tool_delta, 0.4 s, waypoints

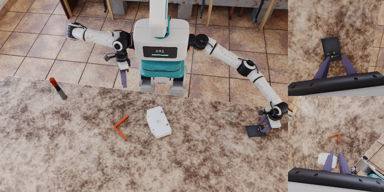R -198 1087 781, -4 94 -34, -29 32 90, 21. L 663 1376 609, -1 100 5, -4 -5 100, 49. Base. Camera 2176, -6 84 54, 100 7 0

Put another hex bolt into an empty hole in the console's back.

R500500500500500500500 L500498500501499500494 B500500500
